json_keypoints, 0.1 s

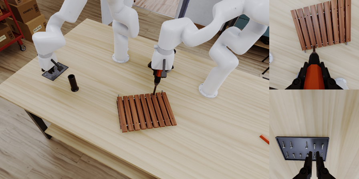R 438 -635 54, -5 -16 -99, 100 -5 -4, 9. L 300 22 235, 0 1 -100, 40 -91 -1, 30. Camera 958 134 887, -59 -21 -78, -42 90 8
{"right": {"points": [444.0, -615.7, 172.4, 423.3, -634.2, 54.7, 452.7, -635.7, 53.5]}, "left": {"points": [300.8, 20.9, 355.2, 310.6, -1.3, 235.0, 290.2, 44.9, 235.4]}}

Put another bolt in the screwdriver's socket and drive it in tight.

{"right": {"points": [444.9, -615.8, 160.4, 424.4, -634.7, 42.7, 454.1, -635.7, 41.5]}, "left": {"points": [300.1, 21.8, 349.4, 303.9, 13.4, 229.3, 295.8, 31.7, 229.5]}}
